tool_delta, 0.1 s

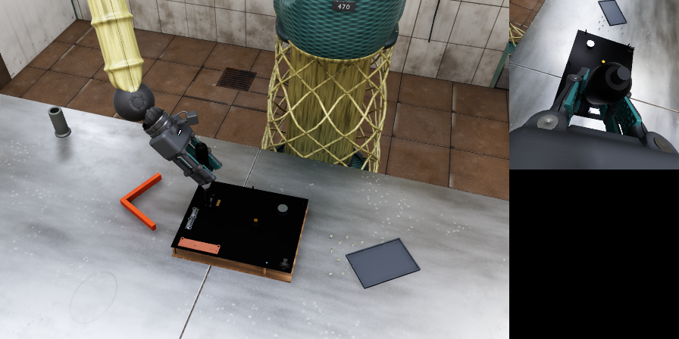R -114 828 779, 63 76 -17, -27 1 -96, 29. Base. Camera 1762, 0 73 69, 100 0 0

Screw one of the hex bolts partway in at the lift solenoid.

R501505500503499503471 B500500500
